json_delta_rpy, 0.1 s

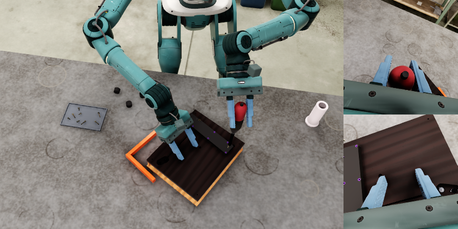R 651 -136 826, 48 39 -78, 63 -78 0, 56. L 694 -7 1040, 81 -2 -58, -2 -100 0, 34. Base. Camera 1154 -239 1830, -54 6 -84, 10 100 0

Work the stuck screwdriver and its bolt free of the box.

{"left": {"grip": 0.10}}
